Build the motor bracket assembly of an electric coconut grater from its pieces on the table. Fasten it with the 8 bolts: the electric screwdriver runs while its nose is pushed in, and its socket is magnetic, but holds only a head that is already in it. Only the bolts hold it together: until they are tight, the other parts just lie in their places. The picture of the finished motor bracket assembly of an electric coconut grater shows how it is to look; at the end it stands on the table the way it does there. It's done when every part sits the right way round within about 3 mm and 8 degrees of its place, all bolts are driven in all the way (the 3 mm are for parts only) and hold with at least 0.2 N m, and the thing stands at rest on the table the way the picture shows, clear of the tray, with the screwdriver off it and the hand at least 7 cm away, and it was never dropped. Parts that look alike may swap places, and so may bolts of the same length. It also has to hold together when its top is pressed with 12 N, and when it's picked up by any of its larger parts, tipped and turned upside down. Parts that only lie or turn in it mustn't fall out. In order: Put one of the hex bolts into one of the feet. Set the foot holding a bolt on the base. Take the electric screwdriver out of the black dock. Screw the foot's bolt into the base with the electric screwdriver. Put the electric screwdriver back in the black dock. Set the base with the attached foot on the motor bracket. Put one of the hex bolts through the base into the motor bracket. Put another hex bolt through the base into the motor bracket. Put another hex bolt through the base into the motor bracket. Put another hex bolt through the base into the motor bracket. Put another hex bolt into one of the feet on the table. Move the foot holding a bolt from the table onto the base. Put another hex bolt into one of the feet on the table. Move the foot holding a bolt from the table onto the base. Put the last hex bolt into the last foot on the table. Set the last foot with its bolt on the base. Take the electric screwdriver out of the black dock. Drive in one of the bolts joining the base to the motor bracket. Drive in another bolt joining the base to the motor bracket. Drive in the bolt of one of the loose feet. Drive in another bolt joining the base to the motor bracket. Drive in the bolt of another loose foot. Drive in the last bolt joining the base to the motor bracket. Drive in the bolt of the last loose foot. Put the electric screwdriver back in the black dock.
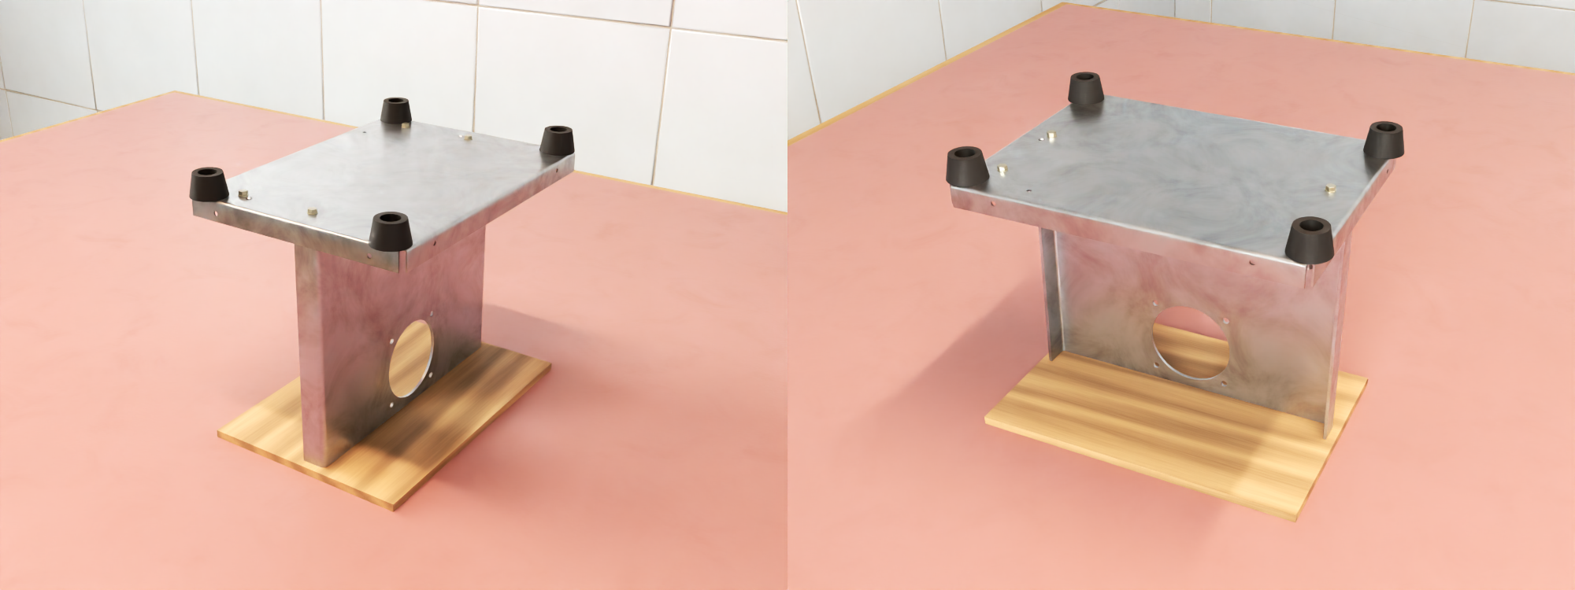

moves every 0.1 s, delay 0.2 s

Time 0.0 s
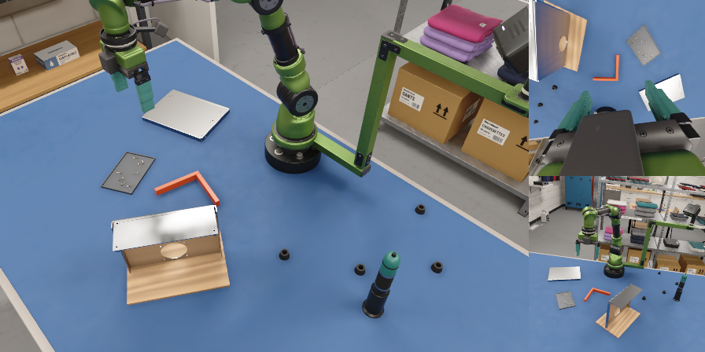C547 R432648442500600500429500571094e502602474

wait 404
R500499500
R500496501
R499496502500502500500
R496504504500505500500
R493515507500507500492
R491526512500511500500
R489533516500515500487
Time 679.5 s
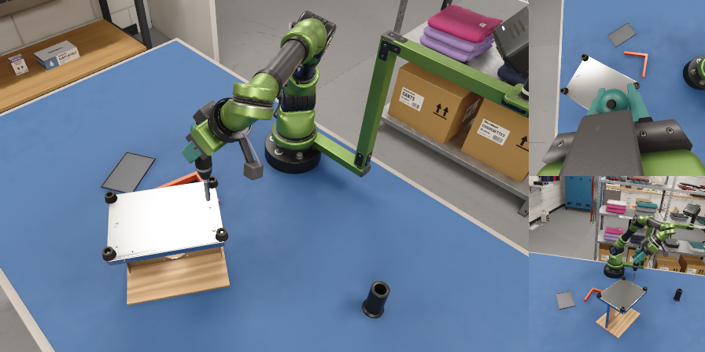C547 R473642394452578539562500578036e527609444

hold
hold
hold
R500500500
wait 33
R500501500
R500504500
R500505500
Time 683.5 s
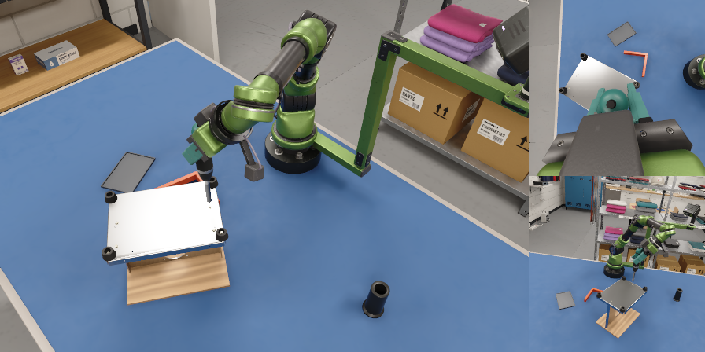C547 R473643394452578539562500578036e528609444

R501505499
R500505499
R500505500
R500504500
R501502500
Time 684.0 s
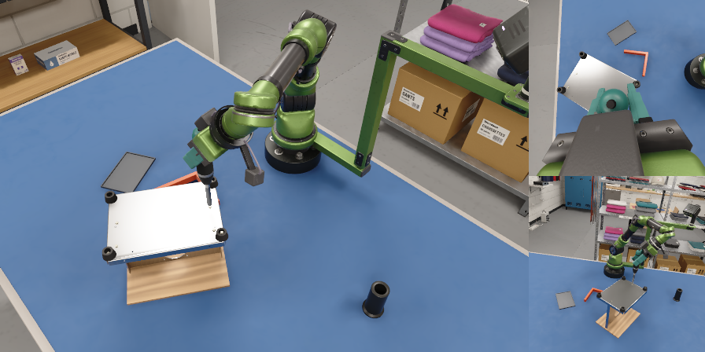C547 R473646394452578539562500578036e528609444

R501502500
hold
R500501500
R500501500500501500500
R500501500
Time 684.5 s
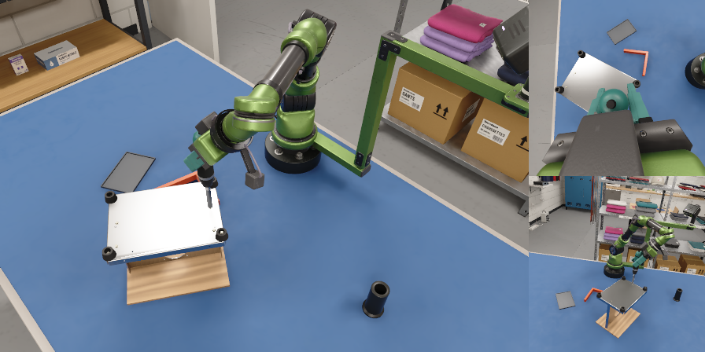C547 R473647394451578539562500578036e528609444

R500501500
R500502500
hold
R500503500
hold
R500503500
R500503500
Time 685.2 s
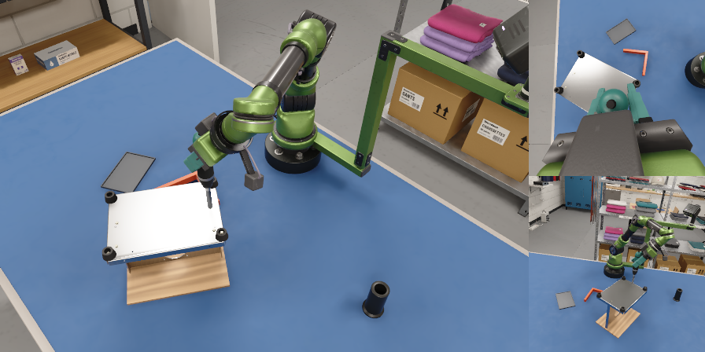C547 R473648394452579539563500578036e528609444

R500504500
hold
hold
hold
R500503500
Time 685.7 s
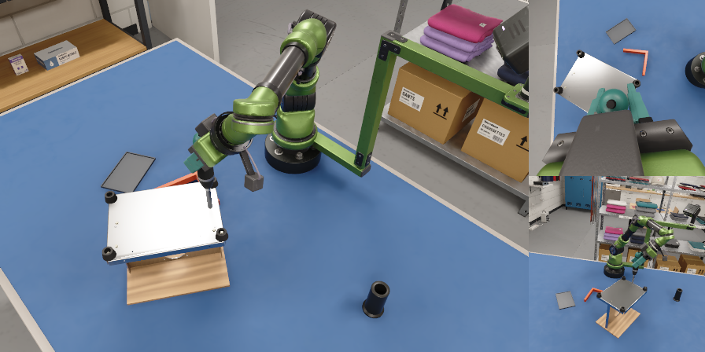C547 R473648394452579539563500578036e528609444

R500504500
hold
hold
hold
R500504500
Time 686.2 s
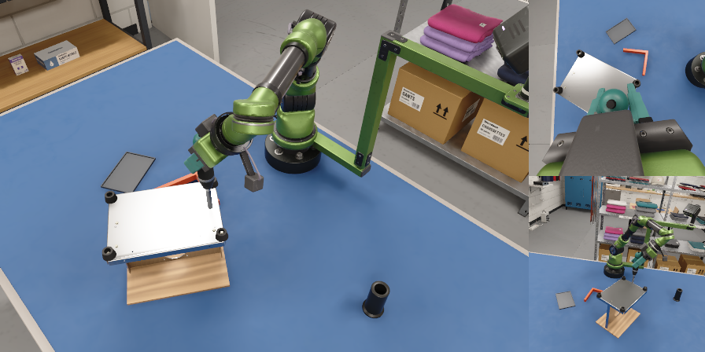C547 R473648394452579539563500578036e528609444

hold
hold
hold
R500504500
hold
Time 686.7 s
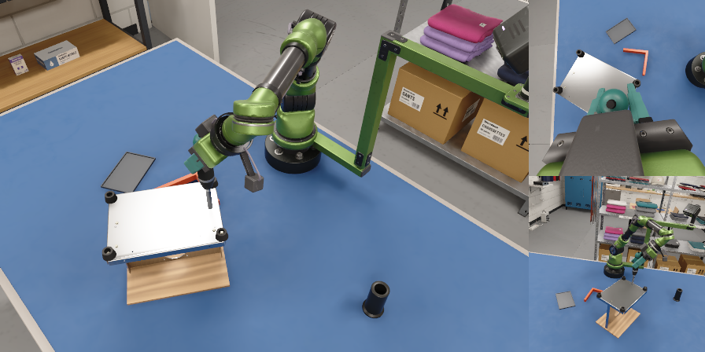C547 R473649394452579539563500578036e528609444

R500504500
hold
R500504500
hold
R500504500
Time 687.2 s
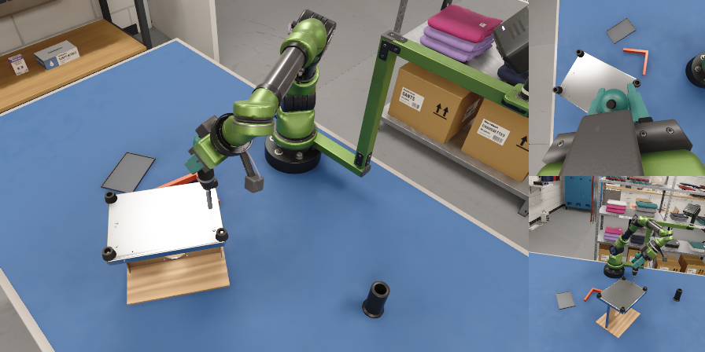C547 R473649394452579539563500578036e528609444

hold
R500504500
R500505500
hold
hold
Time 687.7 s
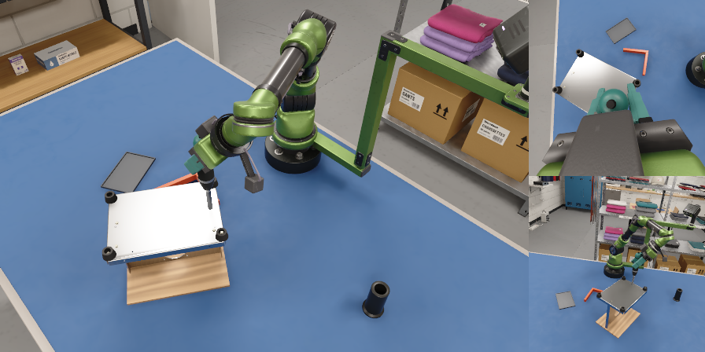C547 R473649394452578539563500578036e528609444

hold
R500505500
hold
R500505500
hold
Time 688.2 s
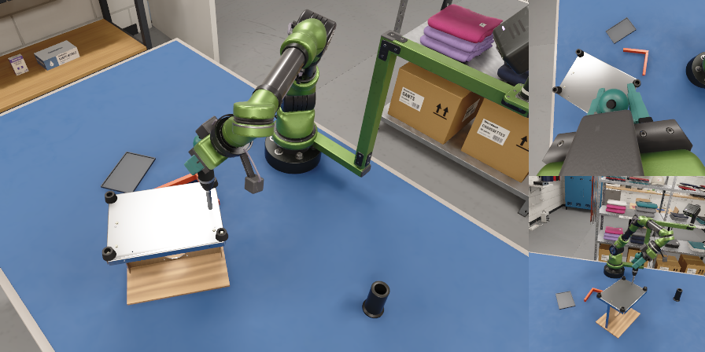C547 R473649394452578539563500578036e528609444

R500505500
hold
R500505500
hold
R500505500
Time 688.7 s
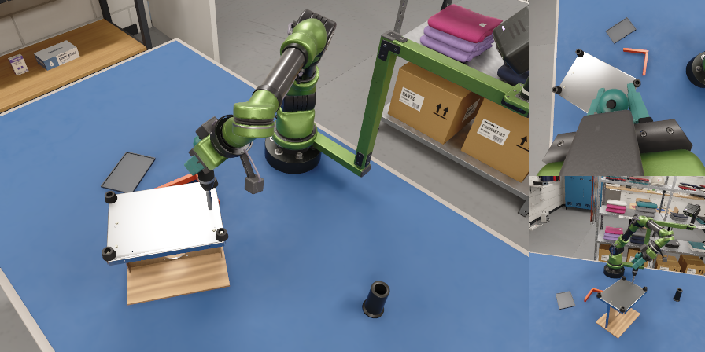C547 R473650394452578539563500578036e528609444

hold
hold
hold
hold
hold
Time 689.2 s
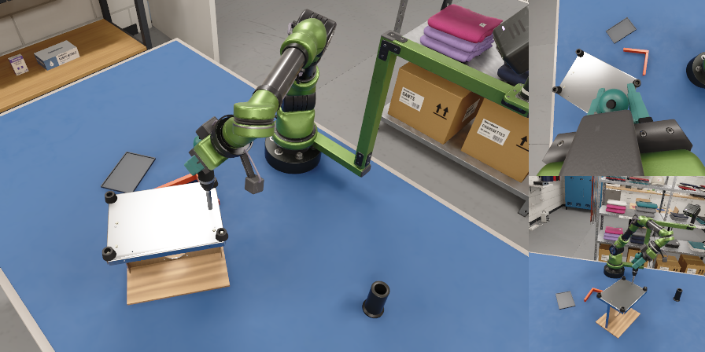C547 R473650394452578539563500578036e528609444

hold
hold
hold
hold
hold
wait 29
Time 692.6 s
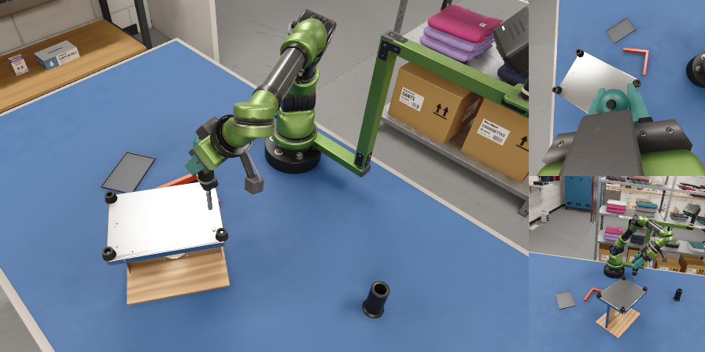C547 R473650394452578539563500578036e528609444

hold
hold
hold
hold
hold
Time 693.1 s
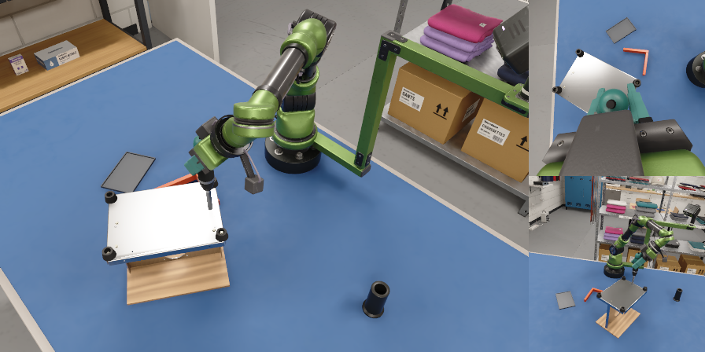C547 R473650394452578539563500578036e528609444

hold
hold
hold
hold
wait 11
R500502500
